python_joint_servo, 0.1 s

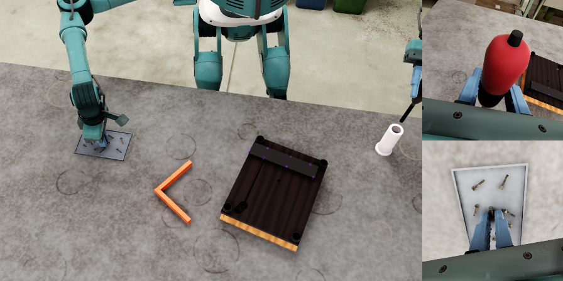R joints 83 73 -89 84 -91 85 -72, 453 -482 779, -1 0 -100, 99 -11 -1, 9. L joints 130 74 -116 107 -94 41 19, 565 329 1037, 82 -28 -50, -32 -95 1, 34. Torso joints 253. Base. Camera 1154 -239 1830, -54 6 -84, 10 100 0
right.servo_j([1.455, 1.278, -1.553, 1.469, -1.592, 1.483, -1.264])
right.gripper.move(0.009)
left.servo_j([2.270, 1.299, -2.017, 1.870, -1.635, 0.717, 0.338])
left.gripper.move(0.034)
torso.move(0.253)
base.move(0.000, 0.000, 0.000)

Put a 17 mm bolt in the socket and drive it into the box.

right.servo_j([1.446, 1.276, -1.556, 1.467, -1.595, 1.470, -1.264])
right.gripper.move(0.010)
left.servo_j([2.273, 1.299, -2.017, 1.873, -1.644, 0.721, 0.348])
left.gripper.move(0.010)
